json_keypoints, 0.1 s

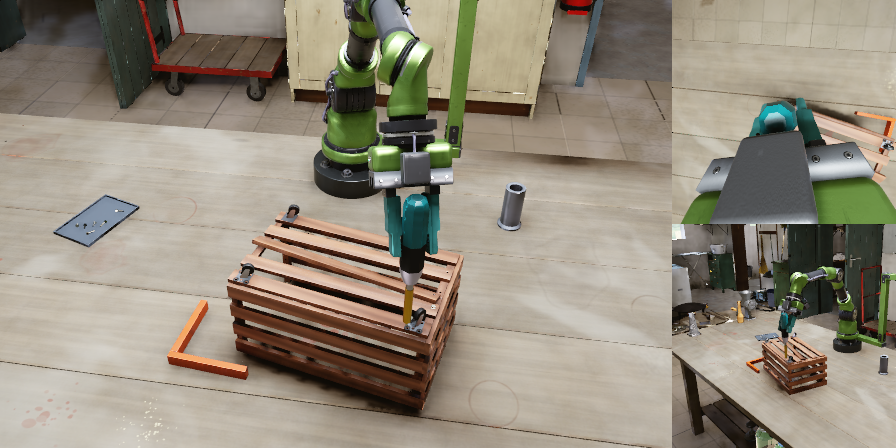R 586 162 300, 48 13 -87, 26 -97 0, 34. Camera 1207 175 805, -78 -14 -61, -16 99 -1
{"arm": {"points": [527.5, 145.8, 403.4, 578.6, 187.5, 299.6, 592.5, 135.5, 299.5]}}

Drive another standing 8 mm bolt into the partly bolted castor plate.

{"arm": {"points": [526.2, 146.7, 403.3, 578.8, 183.5, 299.6, 590.1, 141.2, 299.5]}}
